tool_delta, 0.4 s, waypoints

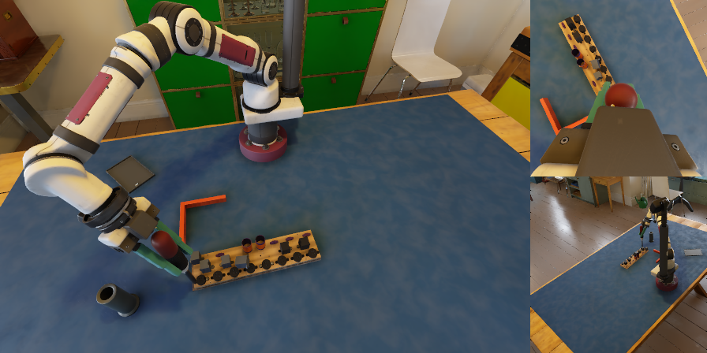R -173 448 175, 46 87 -16, -33 0 -94, 30. Camera 614, -2 77 64, 100 3 0

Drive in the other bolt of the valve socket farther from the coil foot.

R498499501500500500470
